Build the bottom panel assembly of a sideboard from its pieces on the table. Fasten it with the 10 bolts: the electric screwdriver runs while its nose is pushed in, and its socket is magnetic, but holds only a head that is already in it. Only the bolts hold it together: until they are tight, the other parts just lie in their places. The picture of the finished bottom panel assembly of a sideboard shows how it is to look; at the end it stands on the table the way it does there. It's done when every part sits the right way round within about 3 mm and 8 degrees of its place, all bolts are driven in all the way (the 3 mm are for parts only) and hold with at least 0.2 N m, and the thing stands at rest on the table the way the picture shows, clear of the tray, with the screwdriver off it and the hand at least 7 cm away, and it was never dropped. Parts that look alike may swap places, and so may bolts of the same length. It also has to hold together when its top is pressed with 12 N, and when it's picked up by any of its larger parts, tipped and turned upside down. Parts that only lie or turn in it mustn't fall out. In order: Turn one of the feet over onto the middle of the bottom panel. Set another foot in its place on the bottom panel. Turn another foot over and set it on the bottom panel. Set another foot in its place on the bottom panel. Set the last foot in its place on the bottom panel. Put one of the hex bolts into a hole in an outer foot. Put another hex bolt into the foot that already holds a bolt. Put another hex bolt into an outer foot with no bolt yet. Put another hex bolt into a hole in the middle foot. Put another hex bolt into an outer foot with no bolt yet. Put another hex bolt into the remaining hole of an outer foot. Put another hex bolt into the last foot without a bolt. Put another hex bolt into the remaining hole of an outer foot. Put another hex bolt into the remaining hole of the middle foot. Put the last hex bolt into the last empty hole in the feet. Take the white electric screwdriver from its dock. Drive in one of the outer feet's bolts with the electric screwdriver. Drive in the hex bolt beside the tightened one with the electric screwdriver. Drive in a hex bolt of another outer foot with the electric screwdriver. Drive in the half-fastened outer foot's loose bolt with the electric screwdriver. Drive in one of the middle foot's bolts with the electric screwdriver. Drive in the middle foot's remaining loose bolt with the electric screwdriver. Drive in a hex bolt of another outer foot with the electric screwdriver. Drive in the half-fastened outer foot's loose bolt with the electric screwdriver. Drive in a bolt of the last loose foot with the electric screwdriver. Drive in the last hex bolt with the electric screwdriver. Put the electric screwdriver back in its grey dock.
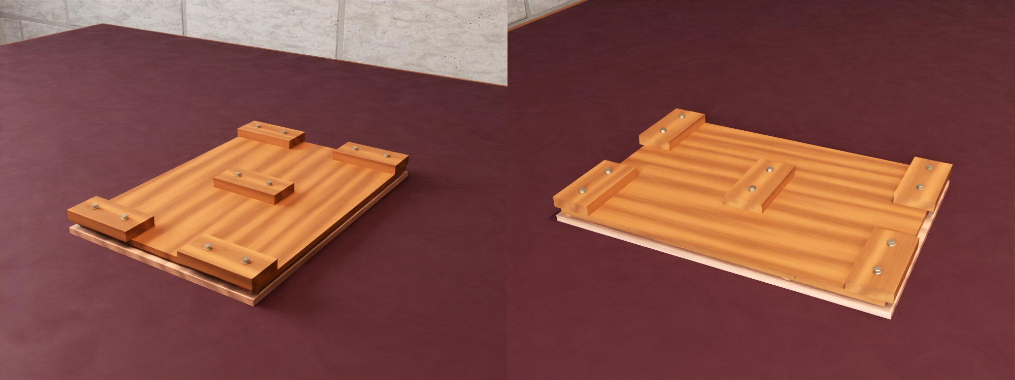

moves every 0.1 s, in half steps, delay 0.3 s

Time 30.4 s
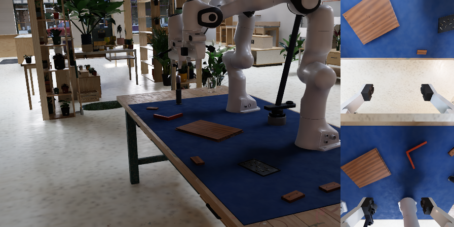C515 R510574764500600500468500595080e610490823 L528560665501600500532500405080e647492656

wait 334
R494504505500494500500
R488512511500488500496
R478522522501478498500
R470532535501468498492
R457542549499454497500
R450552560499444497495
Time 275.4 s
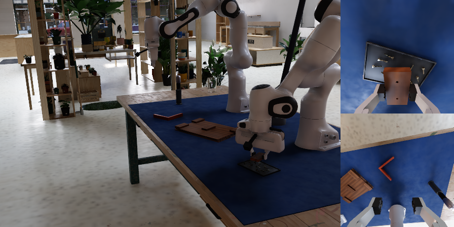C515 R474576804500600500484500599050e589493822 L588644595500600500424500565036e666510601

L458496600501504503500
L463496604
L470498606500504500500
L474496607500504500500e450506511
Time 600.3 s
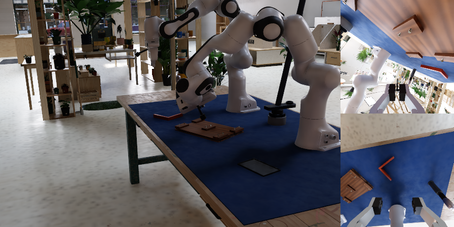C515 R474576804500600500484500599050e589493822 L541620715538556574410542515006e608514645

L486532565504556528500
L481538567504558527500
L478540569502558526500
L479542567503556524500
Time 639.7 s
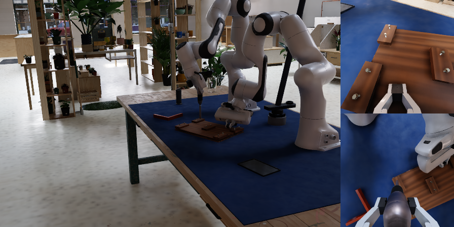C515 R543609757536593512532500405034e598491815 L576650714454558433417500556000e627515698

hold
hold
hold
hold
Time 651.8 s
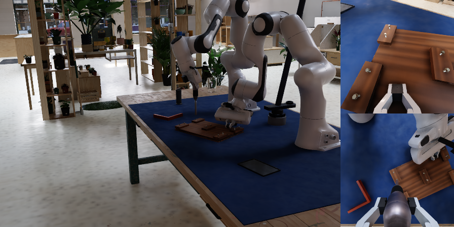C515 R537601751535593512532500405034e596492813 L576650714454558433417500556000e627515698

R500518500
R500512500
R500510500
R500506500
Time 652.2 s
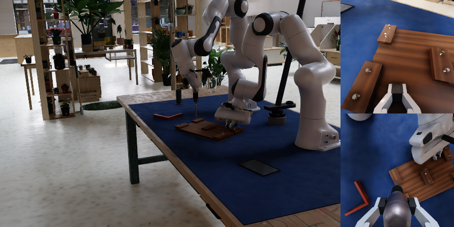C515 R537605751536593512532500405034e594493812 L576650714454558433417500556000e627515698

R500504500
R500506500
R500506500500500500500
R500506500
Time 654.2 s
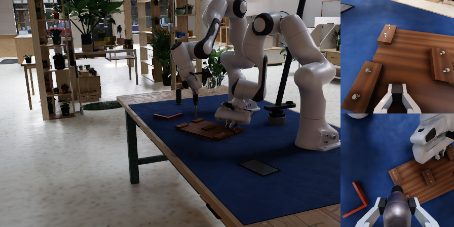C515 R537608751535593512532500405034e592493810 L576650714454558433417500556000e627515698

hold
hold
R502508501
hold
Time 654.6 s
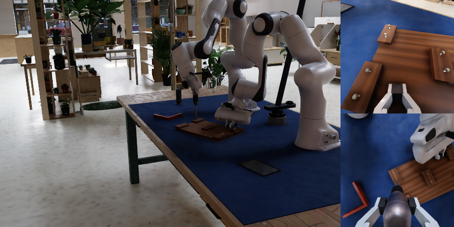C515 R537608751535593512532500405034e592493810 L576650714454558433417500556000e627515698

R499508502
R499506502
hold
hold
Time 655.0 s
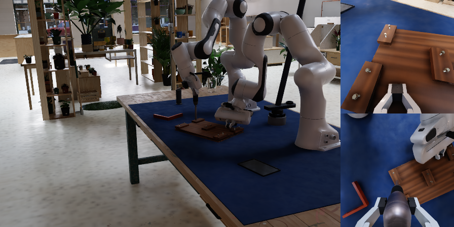C515 R537609751535593513532500405034e592493810 L576650714454558433417500556000e627515698

hold
hold
hold
hold
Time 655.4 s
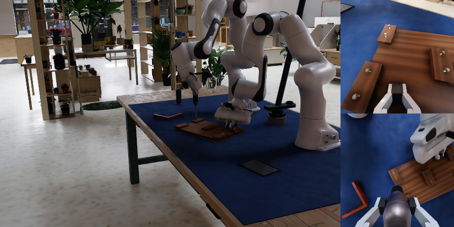C515 R536609751536593512532500405034e592493810 L576650714454558433417500556000e627515698

hold
hold
hold
hold
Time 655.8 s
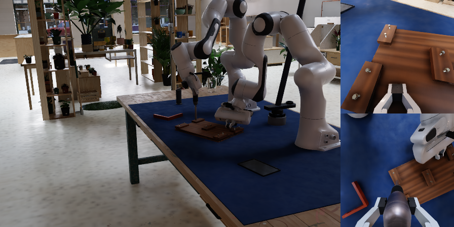C515 R536609751536593512532500405034e592493810 L576650714454558433417500556000e627515698

hold
hold
hold
hold
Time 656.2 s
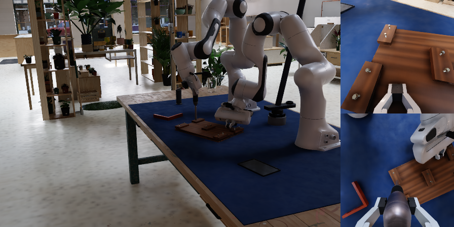C515 R536609751536593512532500405034e592493810 L576650714454558433417500556000e627515698

hold
R502506501
hold
hold
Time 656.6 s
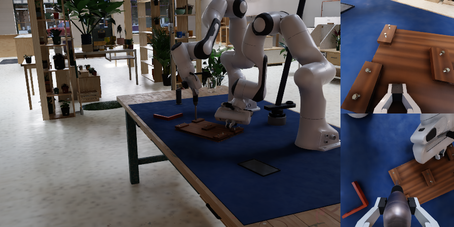C515 R536609751536593512532500405034e592493810 L576650714454558433417500556000e627515698

R500506500
hold
hold
hold
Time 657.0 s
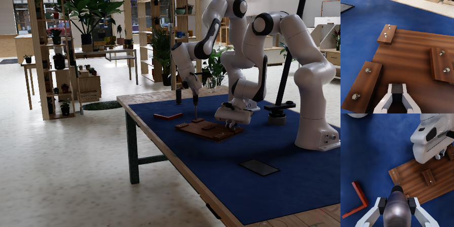C515 R537609751535593512532500405034e592493810 L576650714454558433417500556000e627515698

R502506501
hold
hold
hold
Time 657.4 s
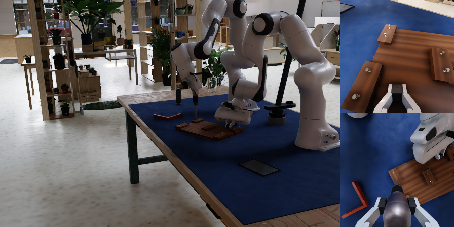C515 R536609751536593512532500405034e592493810 L576650714454558433417500556000e627515698

hold
hold
hold
hold
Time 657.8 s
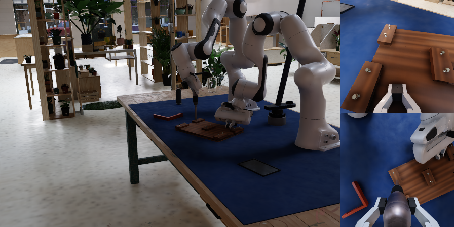C515 R536609751535593512532500405034e592493810 L576650714454558433417500556000e627515698

hold
R500506500
hold
R502506501
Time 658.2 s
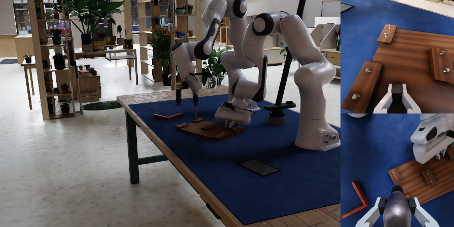C515 R536609751535593512532500405034e592493810 L576650714454558433417500556000e627515698

hold
hold
hold
hold
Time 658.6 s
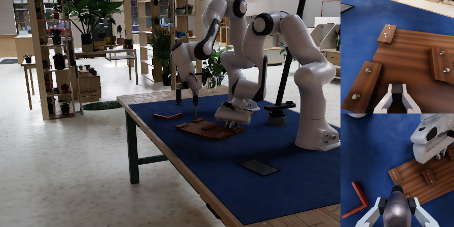C515 R537609751535593512532500405034e592493810 L576650714454558433417500556000e627515698

hold
hold
R501506503
hold
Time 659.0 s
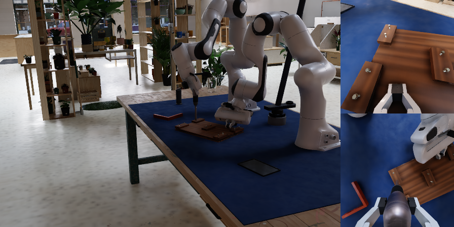C515 R537609751535593512532500405034e592493810 L576650714454558433417500556000e627515698

hold
hold
hold
hold
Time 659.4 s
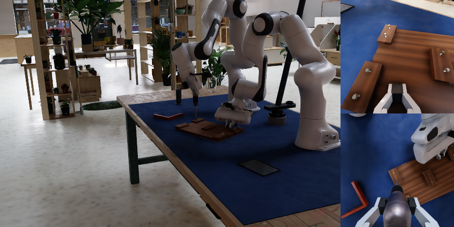C515 R537610751535593512533500405034e592493810 L576650714454558433417500556000e627515698

R500506500
hold
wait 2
R502506501
hold
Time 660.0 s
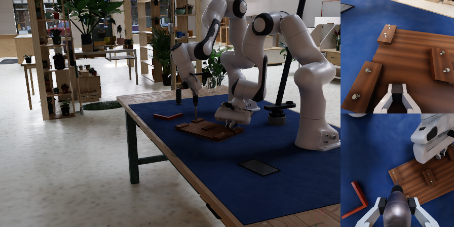C515 R536610751535593512532500405034e592493810 L576650714454558433417500556000e627515698

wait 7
R502508501
hold
hold
hold
hold
hold
hold
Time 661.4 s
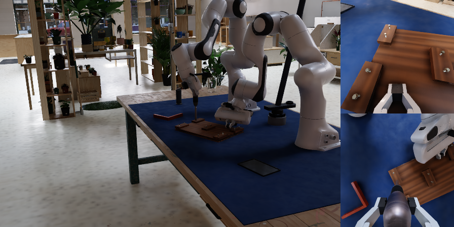C515 R536610751535593512532500405034e591493810 L576650714454558433417500556000e627515698

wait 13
R502504501
R502500501
R502496501
R501492503
R501486503
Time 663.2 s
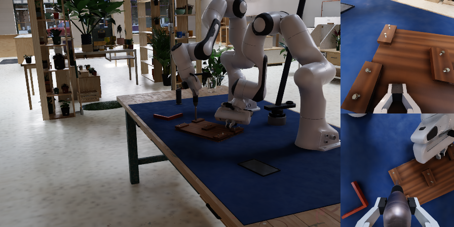C515 R536610751535593512532500405034e592493810 L576650714454558433417500556000e627515698

R503480503
R510478509
R517484518
R526492525
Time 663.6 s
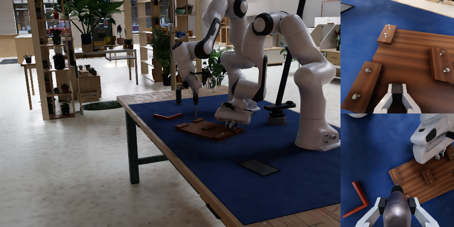C515 R537608751535593512532500405034e593493811 L576650714454558433417500556000e627515698

R528500526
R523504520
R515506513
R506508506
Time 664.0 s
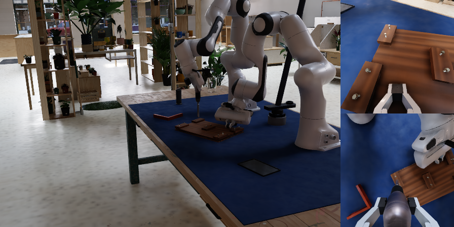C515 R541605755535593512532500405034e597492815 L576650714454558433417500556000e627515698

R502510501
R500510500
R500508500
R498506499
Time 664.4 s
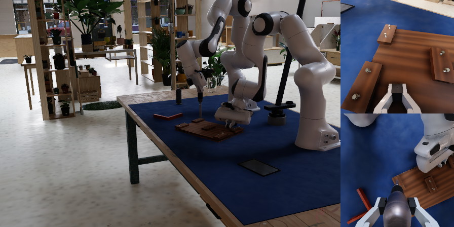C515 R544607758535593512532500405034e600491817 L576650714454558433417500556000e627515698

R498504499
R500506500
R502508501
R502506501
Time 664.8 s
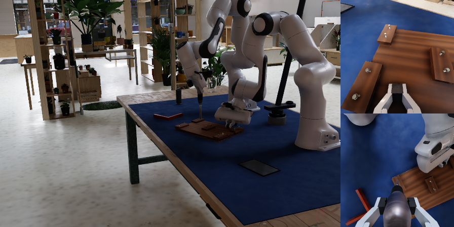C515 R543608757535593512532500405034e599491816 L576650714454558433417500556000e627515698

R500504500
R500506500
R500508500
R500508500
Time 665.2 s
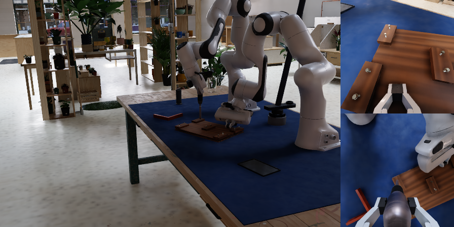C515 R544609757535593512532500405034e599491816 L576650714454558433417500556000e627515698

R502508501
R502508501
hold
hold
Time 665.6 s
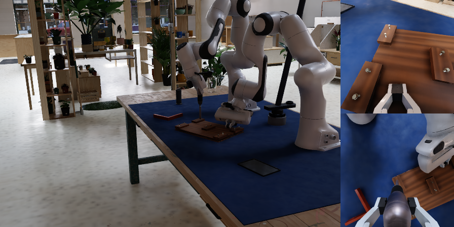C515 R543610757535593513533500406034e598492815 L576650714454558433417500556000e627515698

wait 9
R500504500
R500502500
R502498501
R502494501
R502488501
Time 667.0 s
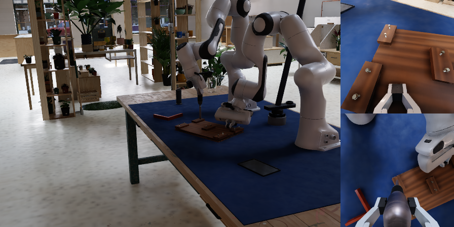C515 R543610757535593512532500405034e598492815 L576650714454558433417500556000e627515698

R500482500
R492478491
R484482484
R476490478
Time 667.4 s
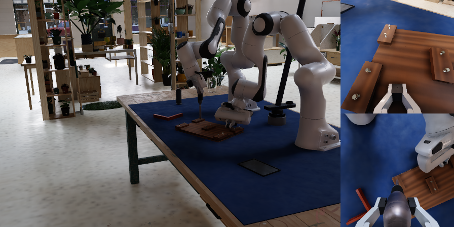C515 R544608758535593512532500405034e599491816 L576650714454558433417500556000e627515698

R471496474
R474502477
R483506482
R490508491500500500500
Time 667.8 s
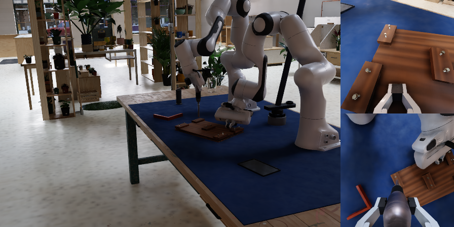C515 R540605754535593512532500405034e598492815 L576650714454558433417500556000e627515698

R497508497
R500510500
R500510500
R500508500
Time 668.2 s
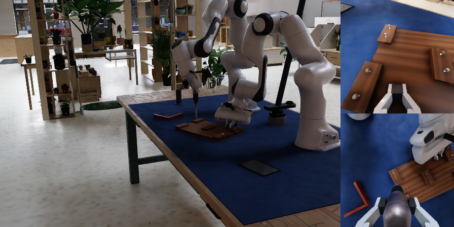C515 R537607751536593512532500405034e593493811 L576650714454558433417500556000e627515698

R500506500
R500506500
R500506500
R500506500
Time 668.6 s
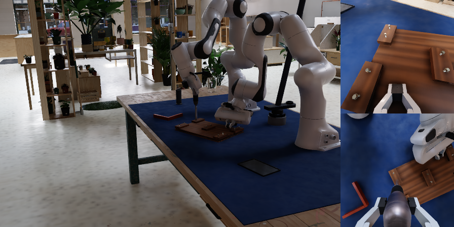C515 R537608751536593512532500405034e592493811 L576650714454558433417500556000e627515698

R500508500
R499510502
hold
R501510503
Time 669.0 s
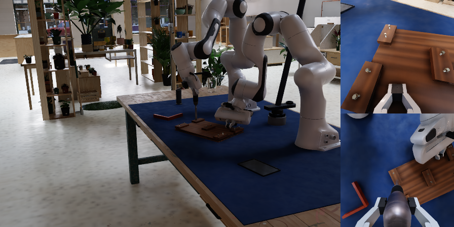C515 R537609751536593512532500405034e592493810 L576650714454558433417500556000e627515698

hold
R504510499
R502510501
hold
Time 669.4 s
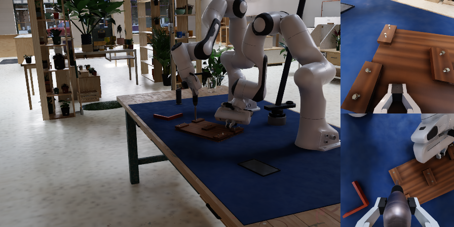C515 R536609751535593512532500405034e592493810 L576650714454558433417500556000e627515698

hold
hold
hold
hold
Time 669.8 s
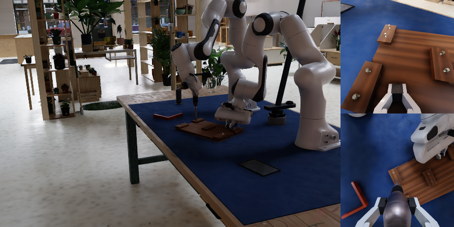C515 R536610751535593512532500405034e591493810 L576650714454558433417500556000e627515698

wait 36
R501504503
R501502503
R502500501
R502496501
R504490501
R502482501
R497472497
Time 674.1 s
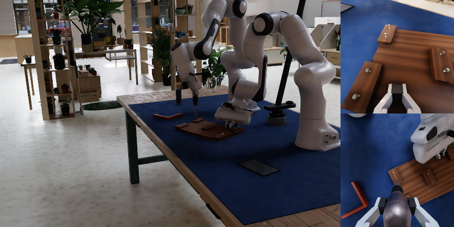C515 R536609751536593512532500405034e592493810 L576650714454558433417500556000e627515698

R488468490
R479470481
R467474466
R452482453
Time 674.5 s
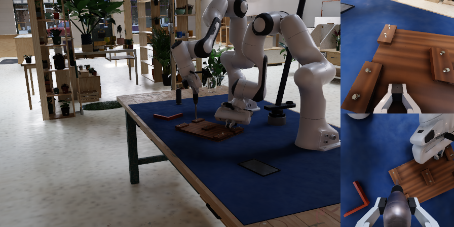C515 R536606751535593512532500405034e593493811 L576650714454558433417500556000e627515698

R446488447
R445496449
R455500458
R467500471
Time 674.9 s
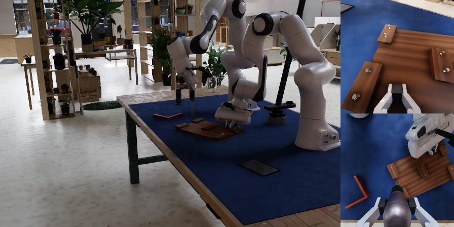C515 R530601744536593512532500405034e589494808 L576650714454558433417500556000e627515698

R481498481
hold
R499500497
hold
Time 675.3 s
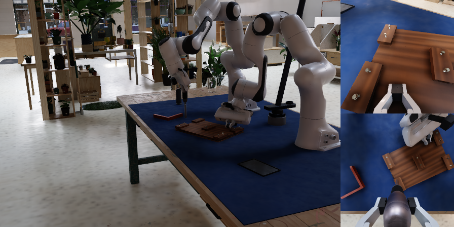C515 R520600735536592512532500405034e580499801 L576650714454558433417500556000e627515698

hold
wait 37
R500504500
R500508500
R500516500
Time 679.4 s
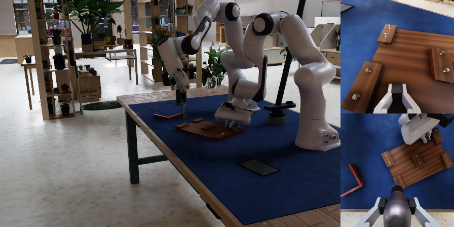C515 R519601734536593512532500405034e580499801 L576650714454558433417500556000e627515698

R498520499499500502500
R498522499
R498518499
R500512500
